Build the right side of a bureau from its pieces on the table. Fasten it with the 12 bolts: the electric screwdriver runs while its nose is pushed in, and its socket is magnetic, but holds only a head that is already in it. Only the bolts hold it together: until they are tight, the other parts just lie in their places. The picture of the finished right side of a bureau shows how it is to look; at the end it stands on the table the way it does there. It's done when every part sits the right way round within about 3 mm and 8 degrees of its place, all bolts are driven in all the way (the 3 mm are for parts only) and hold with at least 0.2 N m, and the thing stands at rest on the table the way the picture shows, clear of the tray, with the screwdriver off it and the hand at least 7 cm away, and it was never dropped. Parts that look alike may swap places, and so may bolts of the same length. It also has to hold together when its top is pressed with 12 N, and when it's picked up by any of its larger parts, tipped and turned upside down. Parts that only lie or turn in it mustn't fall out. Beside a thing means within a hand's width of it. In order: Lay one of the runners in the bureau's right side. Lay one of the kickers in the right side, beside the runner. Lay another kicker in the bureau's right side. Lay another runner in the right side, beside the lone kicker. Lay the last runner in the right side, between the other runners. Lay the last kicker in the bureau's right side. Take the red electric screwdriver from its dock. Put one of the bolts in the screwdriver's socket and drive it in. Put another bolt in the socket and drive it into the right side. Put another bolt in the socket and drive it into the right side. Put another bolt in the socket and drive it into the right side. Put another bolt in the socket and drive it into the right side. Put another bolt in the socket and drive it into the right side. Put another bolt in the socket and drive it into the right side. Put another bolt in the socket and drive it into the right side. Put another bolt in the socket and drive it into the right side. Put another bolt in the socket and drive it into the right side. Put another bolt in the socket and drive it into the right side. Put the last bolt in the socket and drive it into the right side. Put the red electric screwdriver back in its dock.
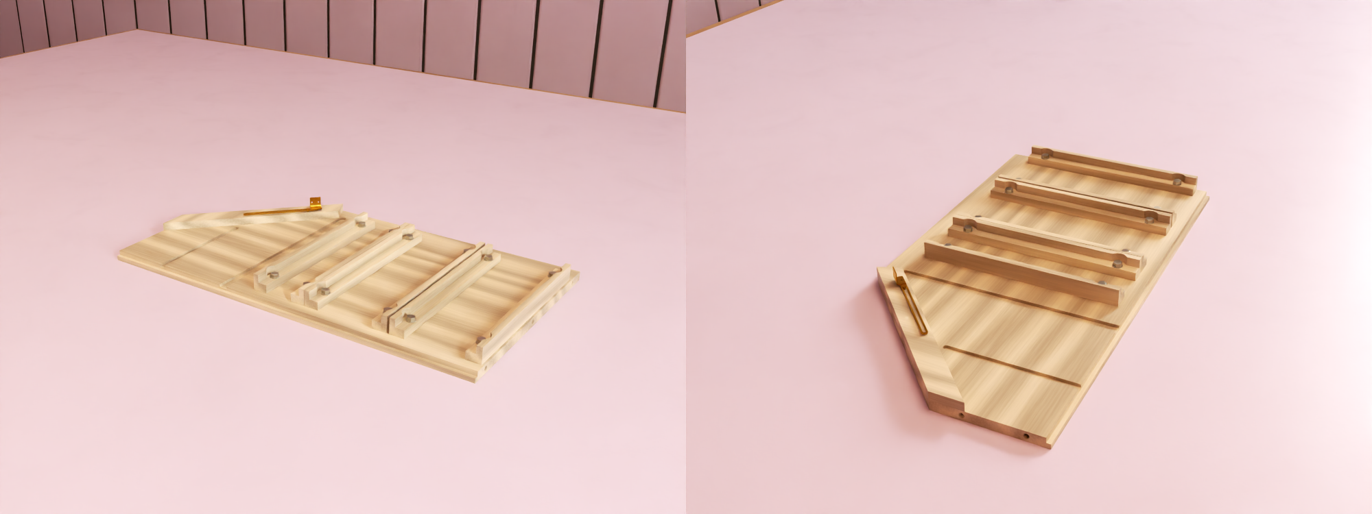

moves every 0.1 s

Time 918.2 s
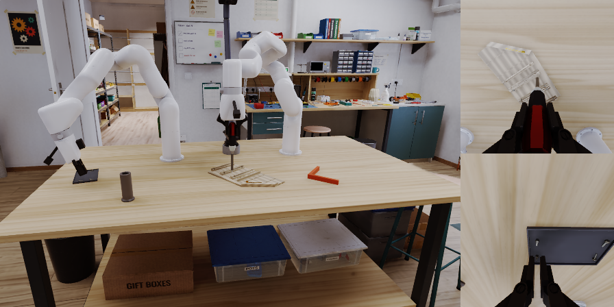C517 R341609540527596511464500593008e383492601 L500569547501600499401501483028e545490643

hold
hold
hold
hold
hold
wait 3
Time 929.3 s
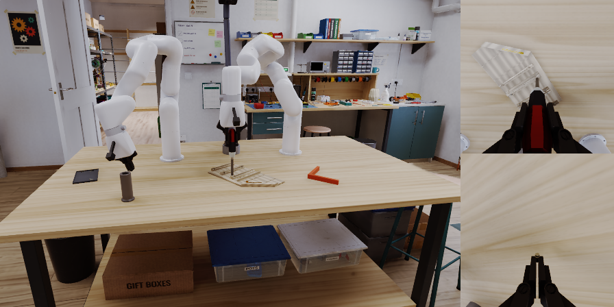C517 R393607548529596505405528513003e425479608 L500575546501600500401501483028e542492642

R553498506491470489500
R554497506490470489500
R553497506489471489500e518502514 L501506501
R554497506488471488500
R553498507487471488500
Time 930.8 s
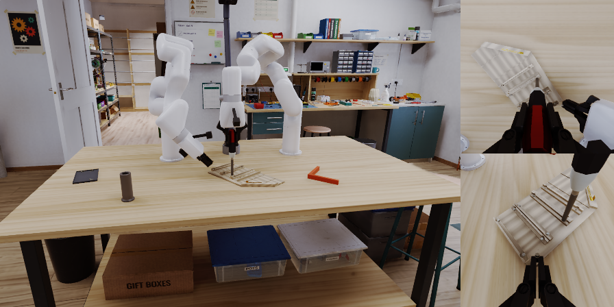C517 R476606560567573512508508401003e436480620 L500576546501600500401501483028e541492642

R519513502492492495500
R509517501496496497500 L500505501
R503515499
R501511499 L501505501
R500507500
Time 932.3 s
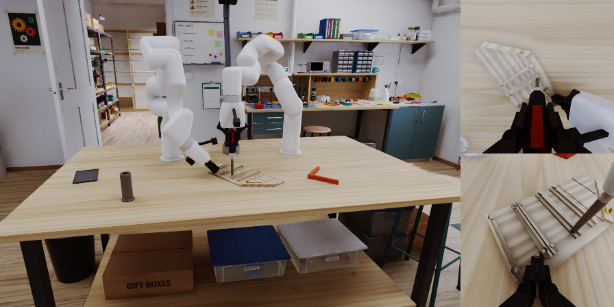C517 R481614561570570512517500401003e424480602 L500576546501600500401501483028e541492642

hold
hold
hold
L500503501
L500501501
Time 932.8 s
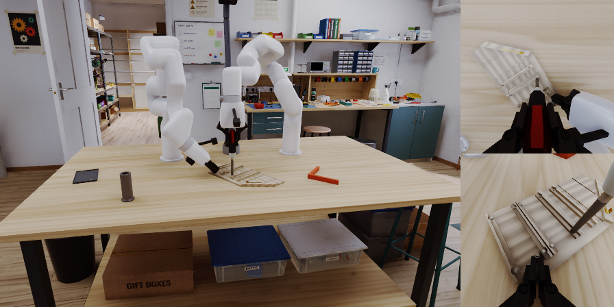C517 R481614561570570512517500401003e424480602 L500576546501600500401501483028e541492642

L500499501
L500499501
hold
L500500500
hold
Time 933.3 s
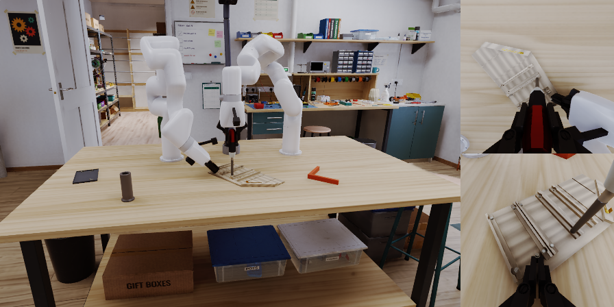C517 R481614561570570512517500401003e424480602 L500576546501600499401501483028e542492642

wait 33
L500499500
L500498500
L500495500
L500487500
L498477500
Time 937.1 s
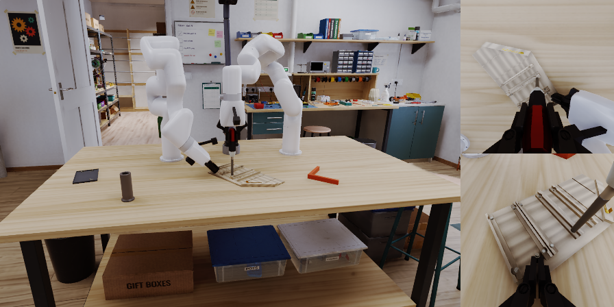C517 R481614561570570512517500401003e424480602 L500574546501600499401500483028e543491643

R500500500 L493469501
R500496499500500499500 L486465503
R499489496501500494500 L477461504
R496483493502500488500 L470464507
R492480487504501480500 L466467508
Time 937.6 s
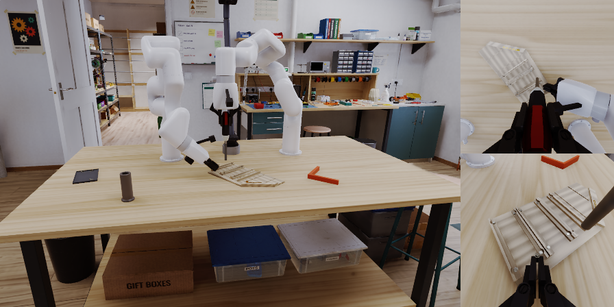C517 R481610559576564513517500401003e424480603 L491556548500600499401500483028e543491642

R490478483505500473500e451513461 L469472506
R487478480505500469500 L476481504
R488479482506500469500 L483491504
R494483487505500475500e450531466 L492501502501500500500
R500488491504500482500 L497503500
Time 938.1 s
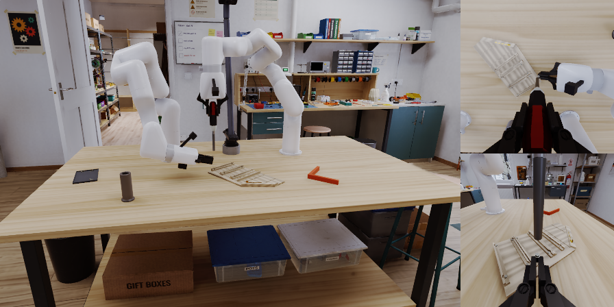C517 R476599551597520516516500401003e397491584 L480548551501600499401501483028e538495639

R505492496502499489500
R505496498501500495500
R504497500 L499499500
hold
R500500500
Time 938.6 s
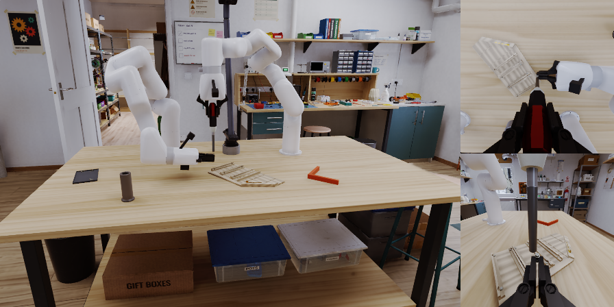C517 R478597550598510516516500401003e393495581 L480549551501600500401501483028e538495639

hold
hold
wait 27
L500500498
L501502497
L501503497
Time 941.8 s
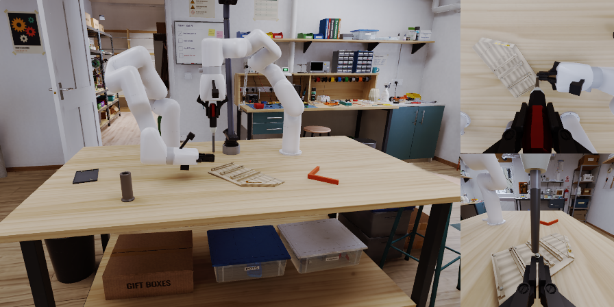C517 R478597550598510516516500401003e392495581 L480550550501600500401501483028e538495639

R500499500 L500503498
L499503498
L499503498
hold
L500500499
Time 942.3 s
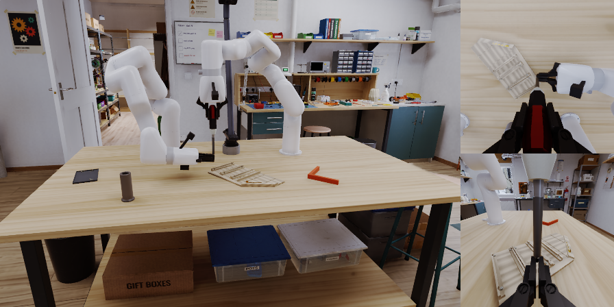C517 R478597550598510516516500401003e393495581 L480551549501600500401501483028e537496638

L501499500
L502500501
L501500502
L499500501
R500500500 L498500500
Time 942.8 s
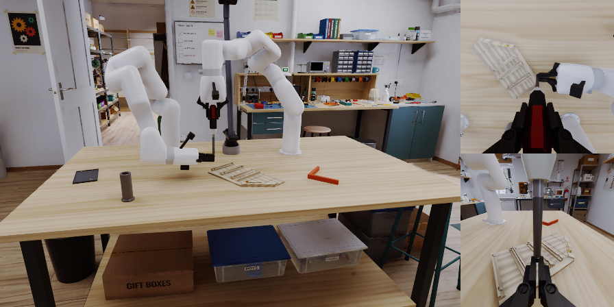C517 R478597550598510516516500401003e393495581 L480551549501600500401501483028e537495639

L498501499
hold
L501502500
L501503500e504497501
L501505500
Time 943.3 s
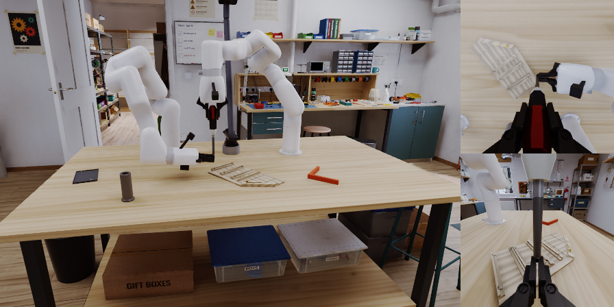C517 R478597550598510516516500401003e393495581 L480552549501600500401501483028e538495638

L500506500
L500507501
L500506501
L500504501
L500501500
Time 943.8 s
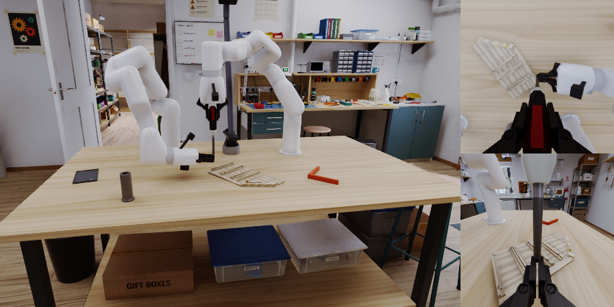C517 R478597550598511516516500401003e393495581 L480552549501600500401501483028e538495638

L500498500
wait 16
L500501500
L500500500
L500498500
L500496501
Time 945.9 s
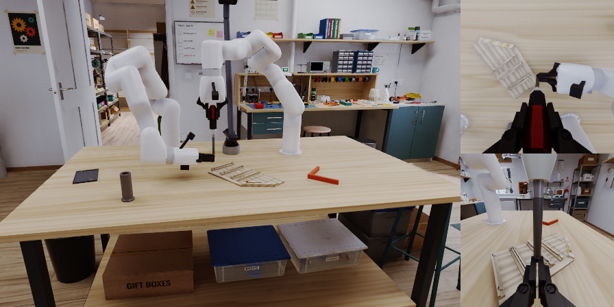C517 R478597550598510516516500401003e393495581 L480551549501600500401501483028e538495638

L500495501
R499500500500500499500 L500494502
R500501500500500497500 L500494502
R500501500501500496500 L499495502
R500501500501500496500 L500497501
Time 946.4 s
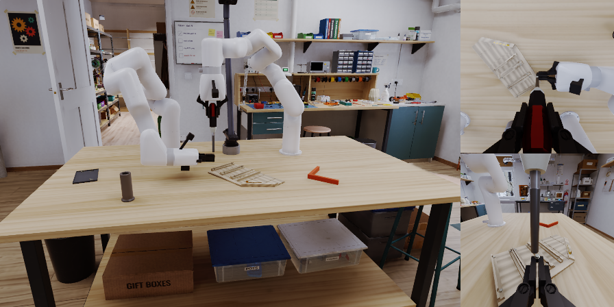C517 R478597550598506517517500401003e390497579 L480549550501600500401501483028e538495639

R500501499500500497500 L500498501
R500500500500500497500
R500500500e501502497
L500499500
hold
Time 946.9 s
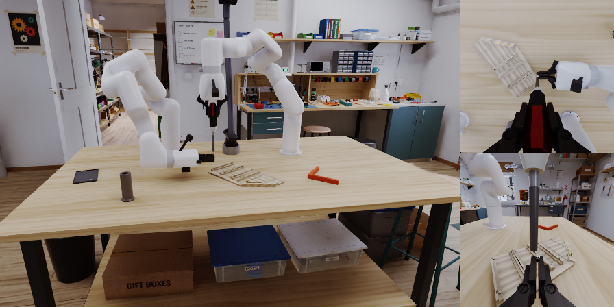C517 R478597550599503517517500401003e389500577 L480549551501600500401501483028e538495639

hold
hold
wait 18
R500499500500500501500
R500499500500500502500
R500500500500500504500
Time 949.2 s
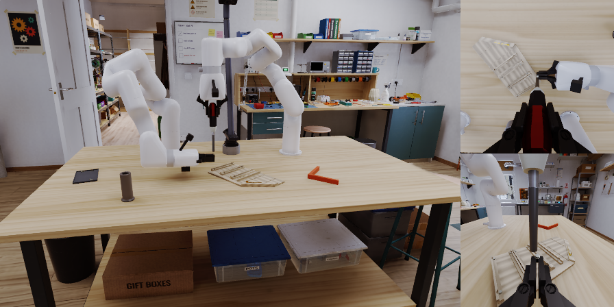C517 R478597550599505517517500401003e390499578 L480549551501600500401501483028e538495639

R500500501499500504500
R500499501499500504500
R500500500499500504500
hold
R500500500
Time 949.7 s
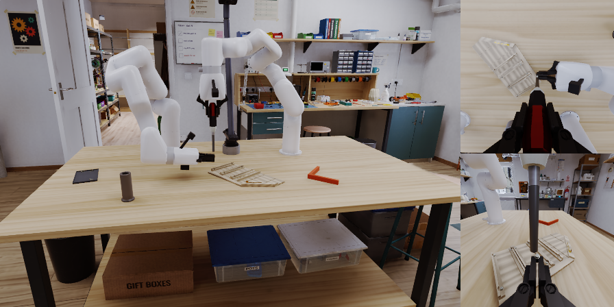C517 R478597550598511517517500401003e393495581 L480549551501600500401501483028e538495639

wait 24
L500501499
L501503498
L501504498
L501503498
L500503499
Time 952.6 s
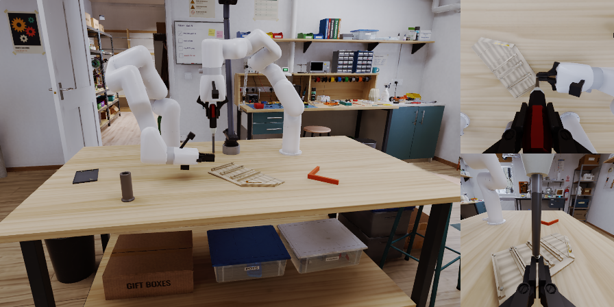C517 R478597550598511517517500401003e393495581 L480550550501600500401501483028e538495638

L500502499
L500500499
R500499500
L501500500
L501500501
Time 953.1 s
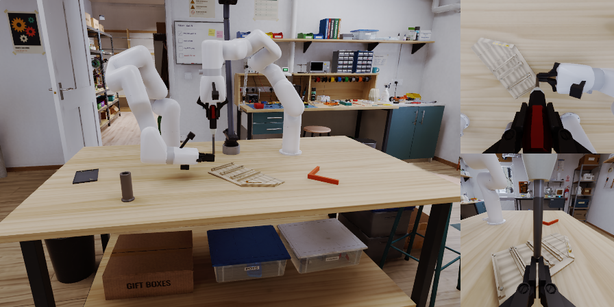C517 R478596550598511516517500401003e393495581 L480551550501600500401501483028e538495638

hold
L499501501
L498501500
L498501499
hold
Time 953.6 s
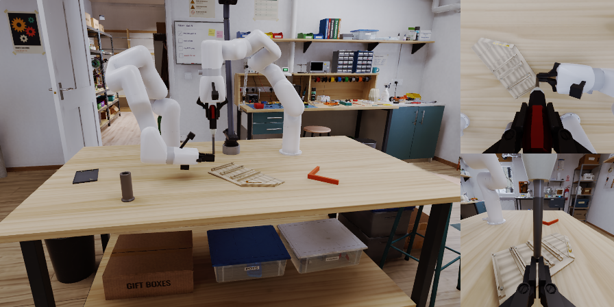C517 R478597550598511516517500401003e393495581 L480551550501600500401501483028e537496638

L501502499
L501504500
L500505501
L500507501
L500507500
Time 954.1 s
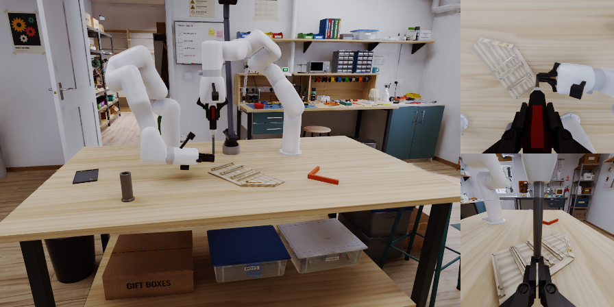C517 R478597550598511516516500401003e393495581 L480552550501600500401501483028e538495639

hold
L500503500
L500500501
R500499500500500499495 L499497501
L499498501
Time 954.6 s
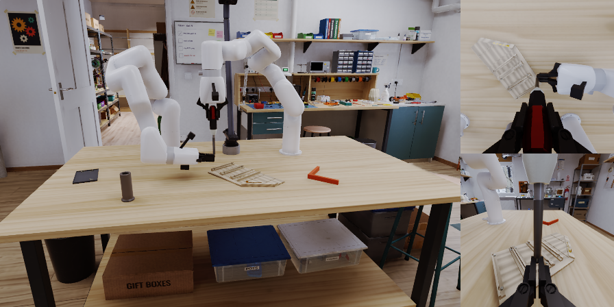C517 R478597550598511516517500401003e393495581 L480552550501600500401501483028e537496638

L499499500
hold
hold
hold
L500499500
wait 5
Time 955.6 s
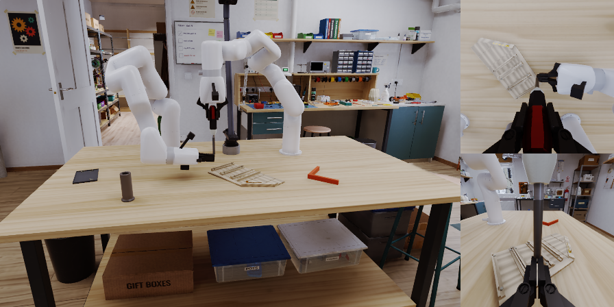C517 R478597550598510516516500401002e393495581 L480552550501600500401501483028e537496639

hold
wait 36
R501500500500500500514
R501500500500500500503
hold
hold
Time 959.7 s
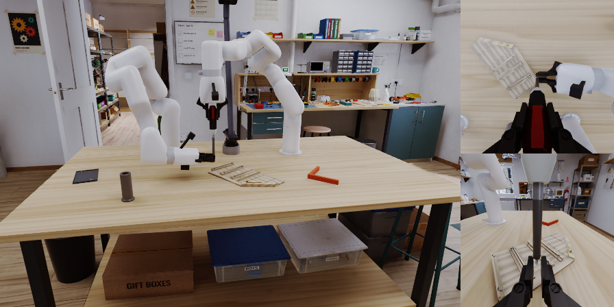C517 R478597550598510516516500401007e393495581 L480552550501600500401501483028e538495639

R499500500
R495500499
R489501498501500501500
R479501498504501502500 L504500501
R470501499507501505500e502493510 L510501504
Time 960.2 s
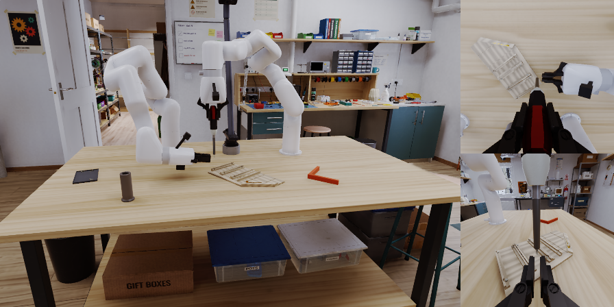C517 R471597549598512516515504401008e392495582 L481552550501600500401501483028e538495639

R460502501514502509500 L521504507
R454503503521503513500e511486519 L531507510
R450505505526505516500 L539510513e532479517
R450504507528506517500 L543511514
R448505507529509518500 L546512516
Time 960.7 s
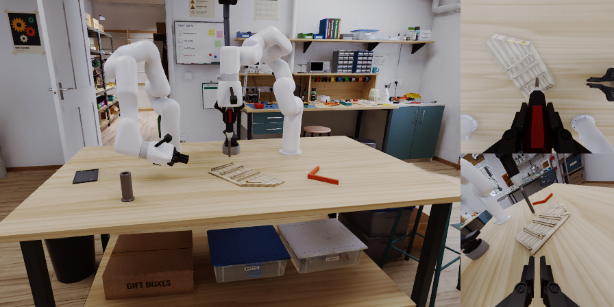C517 R447599552594530516500546411008e397487592 L499557556500600499401500483028e552486647

R449504507528510518500 L546512517e528490523
R448504507528511518500e504493518 L545513516
R447504507527512518500 L542514515
R446505506527514518500 L535514511
R448505505526515518500 L523514508
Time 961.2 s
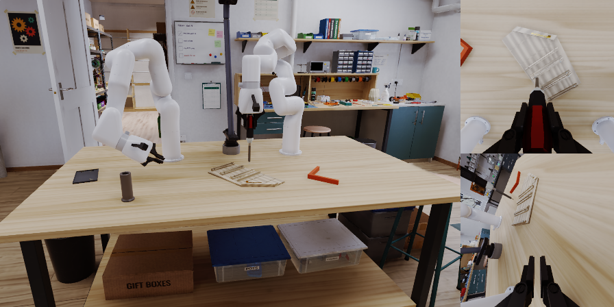C517 R419601556585551515462577449008e400484600 L521565563500600500401500483028e559485660

R448506505525516518500e497499510 L512512505
R447506506524517518500 L506510501
R445506506523519518500 L502505499
R446505505522520518500
R448504505521521518500e495500507
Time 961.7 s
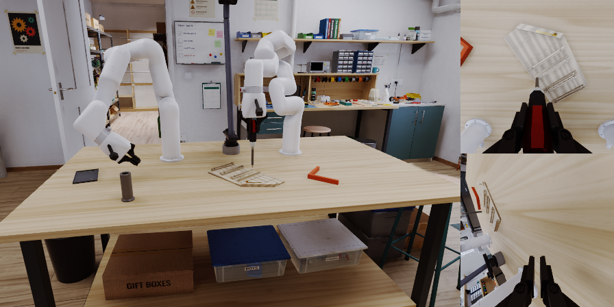C517 R391604559570570514429571501008e398484604 L523569564501600500401501483028e559485662

R447503506520522518500
R447503507519523518500
R448504506518523517500
R448505506517525517500e489503506
R447505506515526518500
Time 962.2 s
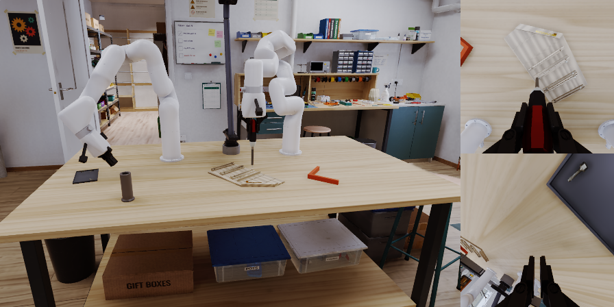C517 R363606563552585513425538554008e393485608 L523569564501600500401501483028e559485662

R449504505514527517500
R447504506513528517500
R447505507511527516500e486506507
R451504505509525515500
R461504504507521513500
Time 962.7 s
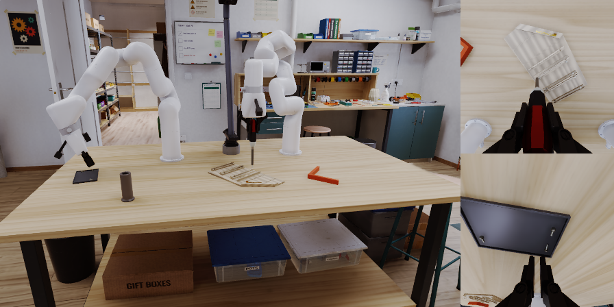C517 R336608566532594511455505589008e387488610 L523569564501600500401501483028e559485662

R473502501504515510500e493503504
R487502501502508505500
hold
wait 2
R500500500
hold
